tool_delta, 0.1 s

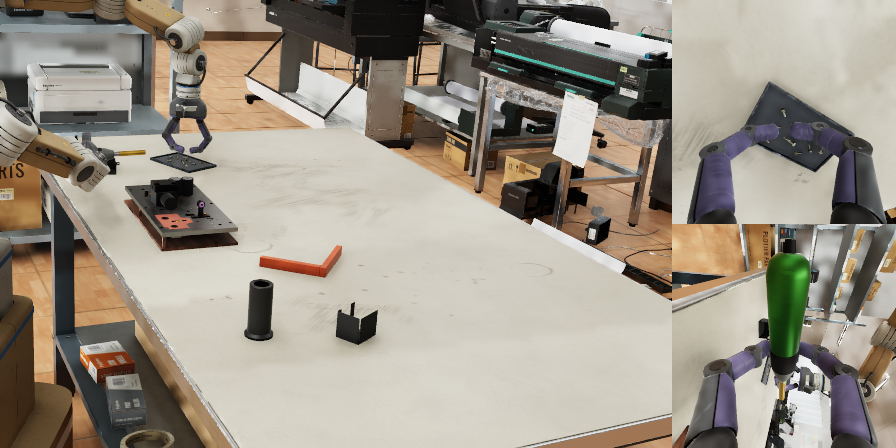R -509 607 2083, -24 15 96, -8 -99 14, 27, tips 0 -21 145, 0 22 146. L -325 660 2358, 0 100 0, -100 0 9, 11, tips 0 15 130, 0 -13 130. Base. Camera 1457, 3 33 94, 100 -8 0

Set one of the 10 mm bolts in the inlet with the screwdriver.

R500501500500500500485t500528486i500461480 L500501509500500500489t500493496i500511494 B500500500
